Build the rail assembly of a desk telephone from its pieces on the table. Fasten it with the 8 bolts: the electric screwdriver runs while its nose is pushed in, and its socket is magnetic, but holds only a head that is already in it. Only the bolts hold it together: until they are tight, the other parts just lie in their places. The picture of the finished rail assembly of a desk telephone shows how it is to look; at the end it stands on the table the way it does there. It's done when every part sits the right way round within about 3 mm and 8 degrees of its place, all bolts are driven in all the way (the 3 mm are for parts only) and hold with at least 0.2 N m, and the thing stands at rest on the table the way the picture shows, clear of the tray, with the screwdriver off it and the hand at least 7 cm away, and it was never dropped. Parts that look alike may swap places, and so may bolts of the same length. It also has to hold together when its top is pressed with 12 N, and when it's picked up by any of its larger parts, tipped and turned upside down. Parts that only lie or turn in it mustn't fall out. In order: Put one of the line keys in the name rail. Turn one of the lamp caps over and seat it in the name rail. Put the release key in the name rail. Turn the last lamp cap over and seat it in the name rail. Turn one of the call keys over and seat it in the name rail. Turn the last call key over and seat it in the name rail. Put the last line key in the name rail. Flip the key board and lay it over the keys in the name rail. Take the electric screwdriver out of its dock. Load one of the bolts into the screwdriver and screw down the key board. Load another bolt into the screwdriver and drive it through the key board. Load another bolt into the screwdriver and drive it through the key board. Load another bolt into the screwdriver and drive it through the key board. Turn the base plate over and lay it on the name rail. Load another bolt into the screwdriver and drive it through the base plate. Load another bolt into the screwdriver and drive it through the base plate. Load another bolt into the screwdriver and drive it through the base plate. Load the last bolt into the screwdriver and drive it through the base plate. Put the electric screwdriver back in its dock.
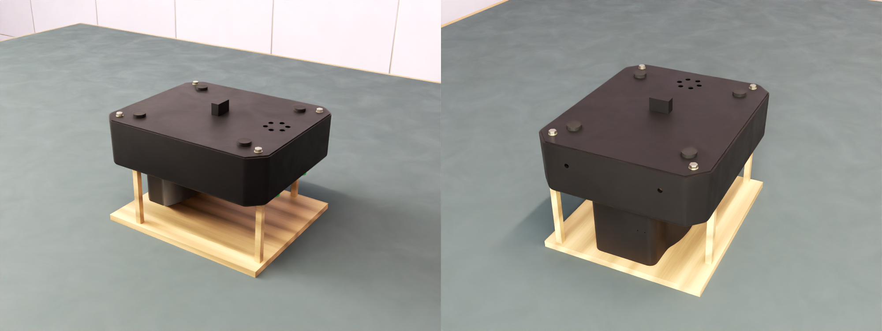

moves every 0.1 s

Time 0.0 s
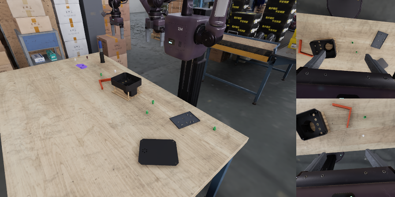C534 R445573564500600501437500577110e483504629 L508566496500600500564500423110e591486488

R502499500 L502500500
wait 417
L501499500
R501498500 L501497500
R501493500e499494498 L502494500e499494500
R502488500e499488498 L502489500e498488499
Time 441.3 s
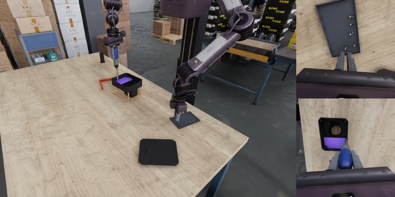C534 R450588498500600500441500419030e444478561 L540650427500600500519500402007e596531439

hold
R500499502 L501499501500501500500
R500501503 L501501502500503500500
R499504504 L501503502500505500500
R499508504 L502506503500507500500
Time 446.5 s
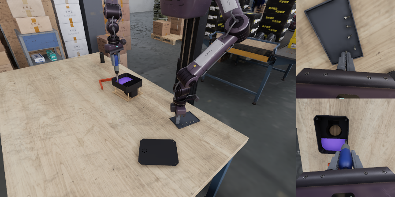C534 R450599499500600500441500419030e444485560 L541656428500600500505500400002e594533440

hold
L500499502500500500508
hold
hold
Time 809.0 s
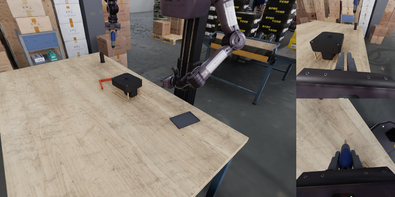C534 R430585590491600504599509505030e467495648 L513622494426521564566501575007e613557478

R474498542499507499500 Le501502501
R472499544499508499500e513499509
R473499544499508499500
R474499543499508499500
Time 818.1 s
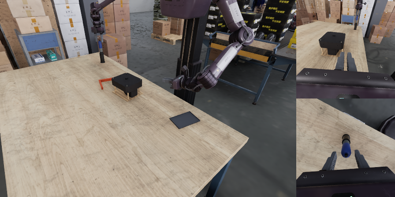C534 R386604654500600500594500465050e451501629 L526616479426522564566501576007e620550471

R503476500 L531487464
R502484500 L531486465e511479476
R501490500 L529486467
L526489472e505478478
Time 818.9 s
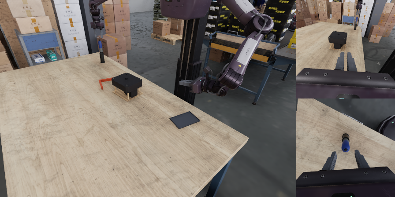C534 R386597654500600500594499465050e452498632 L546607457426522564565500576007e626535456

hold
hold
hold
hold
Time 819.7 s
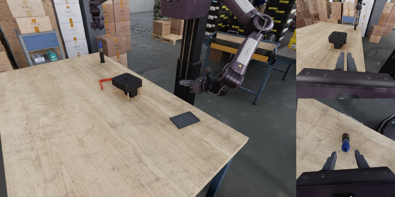C534 R386597654501600500594499465050e452498632 L546607457426522564565500576007e626535456

done
